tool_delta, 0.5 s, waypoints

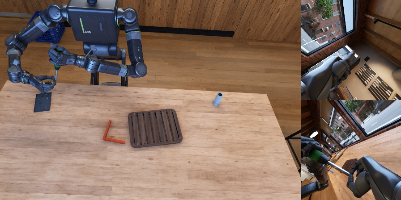R -467 871 778, 90 17 40, 40 1 -91, 0, tips 18 40 106, 19 53 107, 6 45 63, -10 43 56, -22 42 51. L -458 670 824, -84 -35 42, 30 34 89, 0, tips 66 -94 79, 21 -39 74, 5 -36 72, -11 -30 66, -28 -40 74. Base. Camera 1881, 4 79 61, 100 -6 0

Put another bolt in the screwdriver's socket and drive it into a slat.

R500499498488500497500t500505497i501495498m500499500r500499500l500500500 L501500501500500500500t498499500i501498495m500498494r500497496l500500499 B500499500
